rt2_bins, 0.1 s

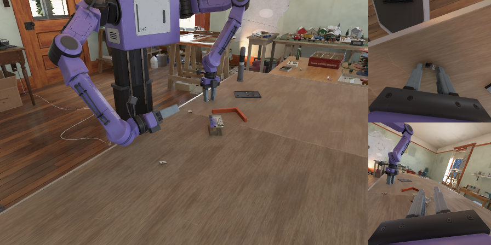R 502 -202 153, 15 97 17, 87 -21 45, 24. L 282 239 16, 0 0 -100, 22 98 0, 37. Base. Camera 1161 -746 524, -66 60 -45, 67 74 0

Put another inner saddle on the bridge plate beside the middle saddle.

0 128 128 128 128 128 128 190 128 128 127 128 128 128 155 128 128 128
